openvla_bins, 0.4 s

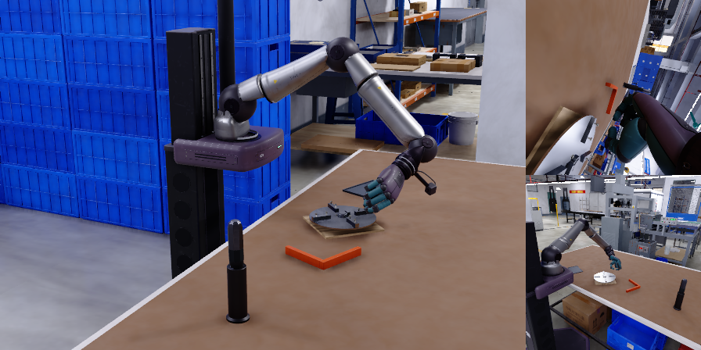R 259 86 1811, -83 51 25, -7 35 -93, 4, tips 17 33 106, 18 61 107, 7 43 74, -10 40 66, -21 39 59. Base. Camera 682, -1 -96 -29

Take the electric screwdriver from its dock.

128 128 128 128 128 128 9 128 128 128 128 128 128 128 128 128 128 128 128 128 128 128 130 95 128
